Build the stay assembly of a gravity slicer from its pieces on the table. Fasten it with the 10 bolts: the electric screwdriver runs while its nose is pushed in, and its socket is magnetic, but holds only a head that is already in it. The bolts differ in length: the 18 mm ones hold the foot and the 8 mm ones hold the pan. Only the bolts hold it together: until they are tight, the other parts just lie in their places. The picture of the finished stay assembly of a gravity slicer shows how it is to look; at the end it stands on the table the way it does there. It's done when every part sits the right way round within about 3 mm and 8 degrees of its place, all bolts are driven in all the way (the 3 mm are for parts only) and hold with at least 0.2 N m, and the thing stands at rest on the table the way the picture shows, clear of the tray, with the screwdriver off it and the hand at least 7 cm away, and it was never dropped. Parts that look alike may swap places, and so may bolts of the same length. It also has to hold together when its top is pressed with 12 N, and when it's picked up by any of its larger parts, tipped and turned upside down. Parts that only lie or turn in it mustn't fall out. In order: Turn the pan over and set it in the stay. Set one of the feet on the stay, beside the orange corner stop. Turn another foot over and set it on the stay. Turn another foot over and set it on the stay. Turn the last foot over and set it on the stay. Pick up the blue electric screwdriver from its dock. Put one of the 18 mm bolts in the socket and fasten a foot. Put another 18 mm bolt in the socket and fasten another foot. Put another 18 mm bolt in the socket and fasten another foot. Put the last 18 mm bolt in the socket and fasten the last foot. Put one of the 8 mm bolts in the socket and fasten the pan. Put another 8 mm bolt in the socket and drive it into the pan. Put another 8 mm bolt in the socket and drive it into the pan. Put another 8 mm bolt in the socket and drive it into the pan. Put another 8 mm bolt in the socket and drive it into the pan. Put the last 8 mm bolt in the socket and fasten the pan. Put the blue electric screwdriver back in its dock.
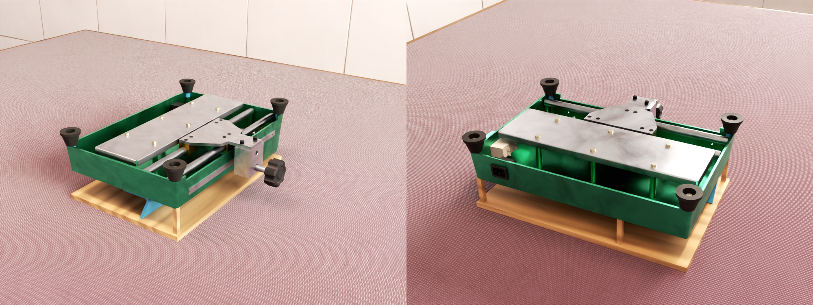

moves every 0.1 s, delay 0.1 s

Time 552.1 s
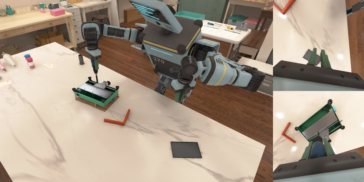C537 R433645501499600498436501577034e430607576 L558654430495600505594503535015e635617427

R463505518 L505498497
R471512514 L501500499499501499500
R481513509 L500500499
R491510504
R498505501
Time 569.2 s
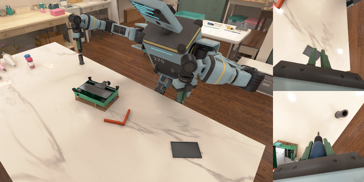C537 R388650591498600500503500600034e443622636 L560653429499600500594501533015e634617426

R481499546500512500500 Le500497500
R481497548501512500500e503503503
R481495548501512501500 Le500497501
R483497546501511500500
R486497537500510500500
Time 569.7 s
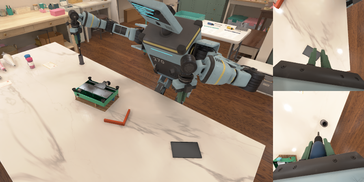C537 R378649617498600500526500597034e446624640 L560653429499600500594501533015e634617426

R490501527501507500500
R493500517501504501500
R496499508501502501500
hold
R500499500
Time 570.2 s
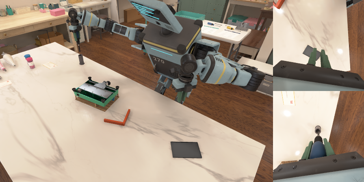C537 R374649628498600501535500594034e446623639 L560653429499600500594501533015e634616426

hold
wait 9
R500501500
R500503499
R500507499
R500511500
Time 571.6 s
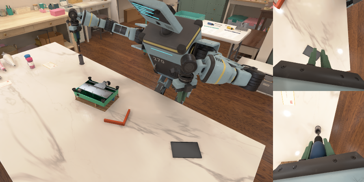C537 R374651628498600501535500594034e446623639 L560653429499600500594501533015e634616426

R500515499
R500519498
R500522498
R501524500
R501524499
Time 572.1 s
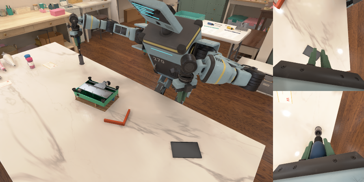C537 R374661628498600501535499594034e448625642 L560653429499600500594501533015e634616426

R500525498
R500523499
R501519501
R501514502
R500510502
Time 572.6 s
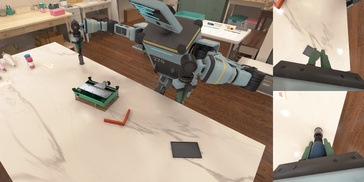C537 R374674627498600501535500594034e450626644 L560653429499600500594501533015e634616426

R500507501
R500505500
R500504500
hold
R501501501
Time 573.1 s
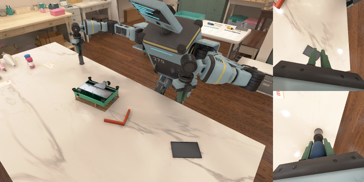C537 R373678628497600501535500594034e450626644 L560653429499600500594501533015e634616426

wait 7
R501501501500501499518
hold
hold
hold
R500499499
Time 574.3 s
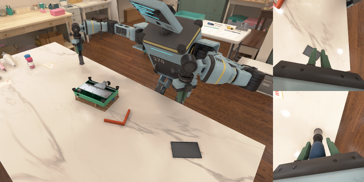C537 R374678628498600501535500594052e450626644 L560653429499600500594501533015e634616426

R501496500
R501490500
R501482501
R501474500
R501466498
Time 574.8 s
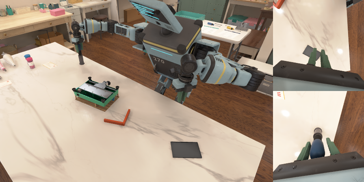C537 R374673628498600501535500594052e450625644 L560653429499600500594501533015e634616426

R502460499
R505460504
R508464510499500499500
R511472514
R512481515
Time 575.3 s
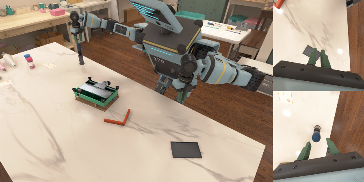C537 R376653630498600500535501594052e449624643 L560653429499600500594501533015e634616426

R510489512
R506493507
hold
R501499501e501496501
R500500500
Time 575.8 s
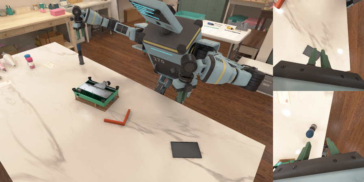C537 R381647635499600500535501594052e451623645 L560653429499600500594501533015e634616426

hold
hold
hold
hold
hold
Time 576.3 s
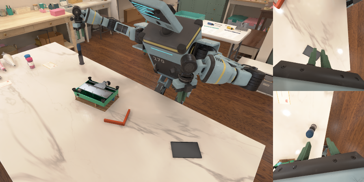C537 R381647635499600500535500594052e451623645 L560653429499600500594501533015e634616426

hold
hold
hold
hold
hold
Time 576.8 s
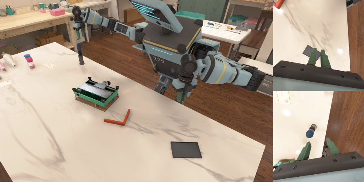C537 R381647635499600500535501594052e451623645 L560653429499600500594501533015e634616426

done
